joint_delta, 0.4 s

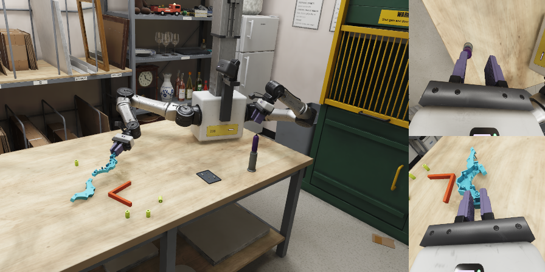R joints 70 126 -83 131 15 -47 -87, 293 -668 113, 69 -65 -32, -68 -73 0, 15. L joints 101 24 -59 101 115 -98 -12, 422 24 286, -8 -41 -91, -99 16 1, 36. Torso joints 82. Base. Camera 1770 -811 834, -85 35 -39, 35 93 7

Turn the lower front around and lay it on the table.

R308519627439562965391485 L500500500500500501501500 T501
